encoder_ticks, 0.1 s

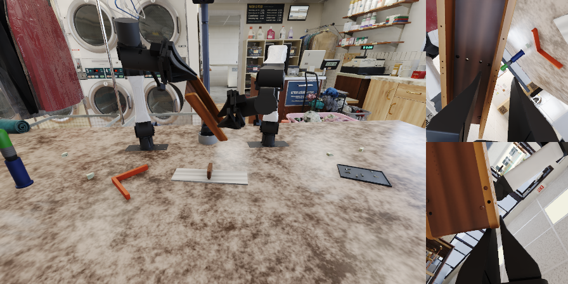R joints 19 -11 101 19 21 23, 303 -44 1111, 2 99 -11, -75 9 65, 7. L joints 22 7 101 61 16 -37, 275 43 958, -32 -91 -27, 77 -8 -64, 39. Camera 922 -11 1167, -91 4 -41, 5 100 -1
2260,1920,3193,2268,2287,2314,7,2302,2128,3196,2746,2230,1624,39

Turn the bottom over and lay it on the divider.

2252,1915,3198,2271,2296,2324,0,2244,2144,3153,2916,2230,1438,39
